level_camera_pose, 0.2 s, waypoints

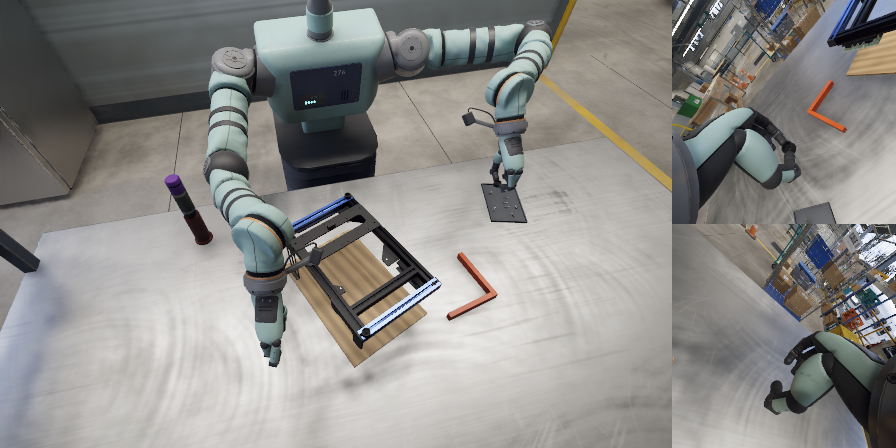R -115 576 216, 0 100 0, -6 0 -100, 17, tips 14 19 91, 14 60 91, 5 36 62. L 352 561 565, 0 100 0, -20 0 98, 5, tips 15 -25 91, 15 -49 92, 6 -37 58. Base. Camera 744, -3 77 64, 100 4 0
R471644304500600500494500400017t500500500i500500500m500500500 L588640391500600500480500598005t500500500i500500500m500500500 B500500500

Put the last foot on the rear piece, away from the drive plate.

Rt500501500m499500500 L588640391500600500480500598002t500497499i501502499m500500501
